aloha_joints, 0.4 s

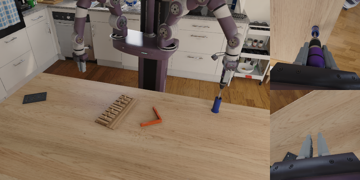R joints 18 16 42 101 0 20 -18, 371 -288 170, 1 0 -100, 0 100 0, 18. L joints 78 22 25 92 0 40 33, 147 583 248, 0 0 -100, -94 -35 0, 36. Torso joints 765. Base. Camera 1260 636 876, -71 -40 -58, -50 87 0
[1.353, 0.388, 0.440, 1.614, -0.002, 0.696, 0.573, 0.38, 0.310, 0.287, 0.729, 1.769, 0.003, 0.352, -0.312, 0.19, 0.765, 0.000, 0.000, 0.000]

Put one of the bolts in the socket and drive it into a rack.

[1.247, 0.242, 0.444, 1.735, -0.003, 0.721, 0.680, 0.27, 0.311, 0.288, 0.729, 1.768, 0.004, 0.352, -0.315, 0.19, 0.765, 0.000, 0.000, 0.000]
